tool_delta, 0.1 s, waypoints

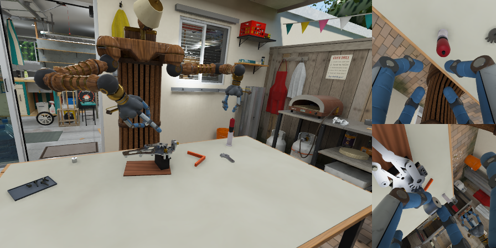R -199 270 932, 41 70 59, 53 -71 47, 20, tips 0 -19 178, 115 0 177, 0 20 178, -116 0 177. L 358 245 1385, -5 99 13, 43 14 -89, 61, tips 0 40 179, 41 0 179, 0 -40 179, -41 0 179. Base. Camera 540, 2 27 96, 100 -7 0

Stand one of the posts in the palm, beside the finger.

R520453470472492553486t500506497i501500500m500489494r500500500 L500500500500500500499t500499499i501500499m499500499r500500500 B500499500
